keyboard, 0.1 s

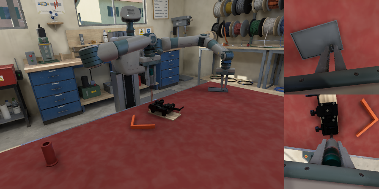R 36 290 976, 0 100 1, -83 0 -56, 34. L 622 454 1246, 0 100 1, 88 0 -47, 14. Base. Camera 481, -2 35 94, 100 7 0

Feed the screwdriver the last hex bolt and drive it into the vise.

R> f2 s1 x34 L> f1
